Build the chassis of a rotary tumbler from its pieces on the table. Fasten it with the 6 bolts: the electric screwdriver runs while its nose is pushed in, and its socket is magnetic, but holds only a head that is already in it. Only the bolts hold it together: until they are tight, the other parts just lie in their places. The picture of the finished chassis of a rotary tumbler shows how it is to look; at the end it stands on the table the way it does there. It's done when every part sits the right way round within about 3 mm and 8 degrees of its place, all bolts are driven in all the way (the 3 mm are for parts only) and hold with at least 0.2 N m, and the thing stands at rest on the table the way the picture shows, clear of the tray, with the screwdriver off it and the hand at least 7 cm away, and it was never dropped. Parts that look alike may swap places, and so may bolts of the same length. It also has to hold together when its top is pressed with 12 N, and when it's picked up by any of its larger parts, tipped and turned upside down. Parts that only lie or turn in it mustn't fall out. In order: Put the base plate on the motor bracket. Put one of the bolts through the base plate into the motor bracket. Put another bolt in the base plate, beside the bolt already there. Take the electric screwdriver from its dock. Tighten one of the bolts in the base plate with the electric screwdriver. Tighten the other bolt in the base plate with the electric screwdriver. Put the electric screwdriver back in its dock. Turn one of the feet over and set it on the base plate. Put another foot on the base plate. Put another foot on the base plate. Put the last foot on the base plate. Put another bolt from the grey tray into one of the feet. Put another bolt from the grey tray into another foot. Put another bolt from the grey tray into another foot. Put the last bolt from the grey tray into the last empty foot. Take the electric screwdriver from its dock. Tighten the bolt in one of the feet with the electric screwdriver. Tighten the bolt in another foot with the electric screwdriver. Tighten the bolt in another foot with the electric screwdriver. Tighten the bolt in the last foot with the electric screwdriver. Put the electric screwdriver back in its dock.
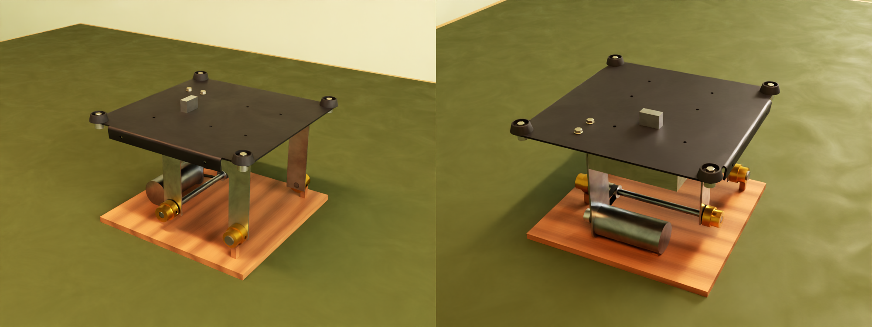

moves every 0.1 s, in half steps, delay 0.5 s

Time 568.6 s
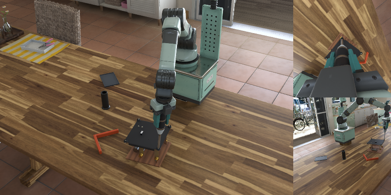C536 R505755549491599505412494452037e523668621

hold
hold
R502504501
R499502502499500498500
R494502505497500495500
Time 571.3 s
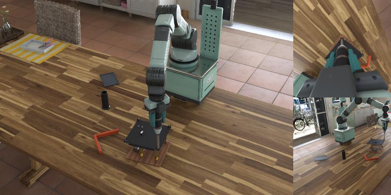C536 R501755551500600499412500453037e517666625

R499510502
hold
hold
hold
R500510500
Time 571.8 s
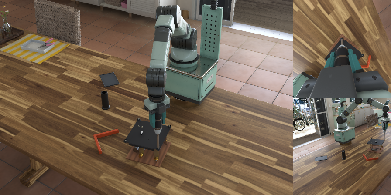C536 R501756551500600500412500453037e517666624

hold
R499510502
R499510502
hold
hold
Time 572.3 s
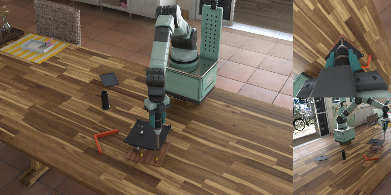C536 R501756551500600499412500453037e517666624

hold
R499510502
R499512502
hold
R500510500
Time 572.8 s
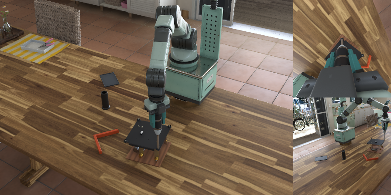C536 R501757551500600500412500453037e517666624

hold
hold
R499510502
hold
hold
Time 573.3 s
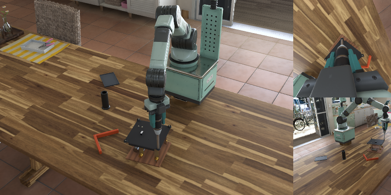C536 R501757551500600499412500453037e517666624

hold
R499510502
hold
hold
R500512500
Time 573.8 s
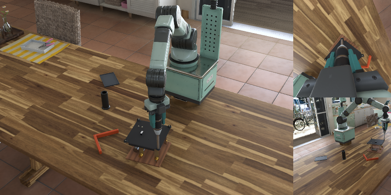C536 R501757551500600500412500453037e517667624

hold
R499510502
hold
hold
hold
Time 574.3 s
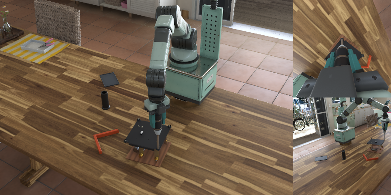C536 R501757551500600499412500453037e517667624

R500510500
hold
hold
R499512502
hold
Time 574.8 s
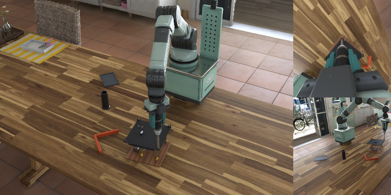C536 R501757551500600499412500453037e517667624

R499510502
hold
hold
hold
hold
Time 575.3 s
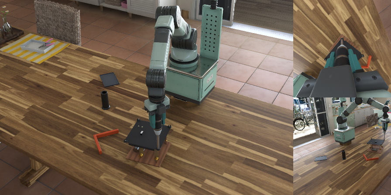C536 R501757551500600500412500452037e517667624

hold
Re489504501
hold
R499508502
R499502502
R500492500
R500482500
R503474505
R512466522
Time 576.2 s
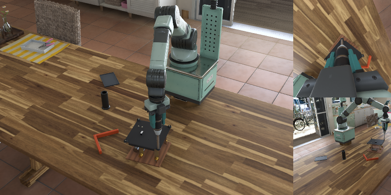C536 R501757551500600500412500452037e516667624

R523472542
R529480561
R532486574
R534490581
R535494584
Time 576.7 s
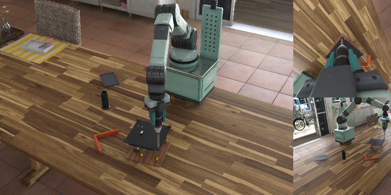C536 R502753552500600500412500453037e516665626

R530496578
R525496570
R520496558
R516498545
R510504528
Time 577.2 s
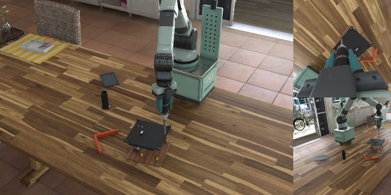C536 R511750570500600499412500453037e521652639

R507510517
hold
hold
hold
hold
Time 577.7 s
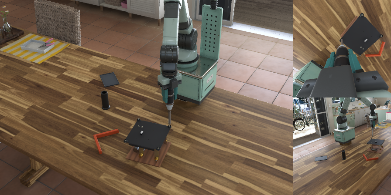C536 R516750586500600499412500453037e526644651

R500500500
hold
R500498500
hold
hold
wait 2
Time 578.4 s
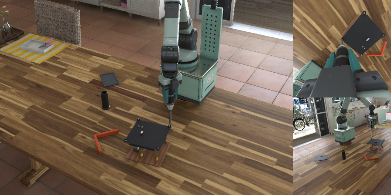C536 R517751587500600500412500453037e526643652

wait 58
R498498501499500498500
R489502509498500493500
R481506515495500490500
R478508516493500488500
R483508514495500490500
R489508509498500493500
R496506505
hold
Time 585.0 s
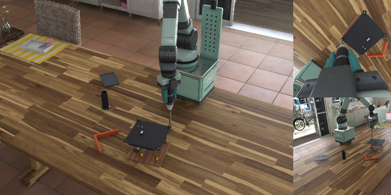C536 R515752588503600498412502453037e525643652

hold
hold
hold
hold
hold
